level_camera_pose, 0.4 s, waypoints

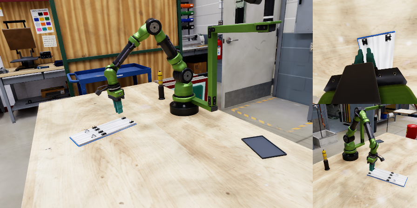R -239 410 1102, 5 100 5, 63 1 -77, 13. Camera 473, -3 33 94, 100 8 0
R440602525505600505563501423013

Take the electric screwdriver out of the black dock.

R456588557512598516579500439052
